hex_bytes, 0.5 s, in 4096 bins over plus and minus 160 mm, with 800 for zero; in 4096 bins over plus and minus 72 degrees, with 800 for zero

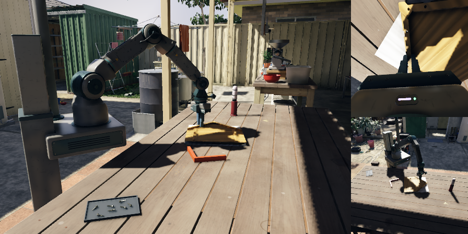R 131 415 1420, 0 100 0, 62 0 -78, 9. Base. Camera 451, 0 25 97, 100 1 0

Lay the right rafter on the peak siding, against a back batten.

7FA7FB8298087F87FFC75800800800
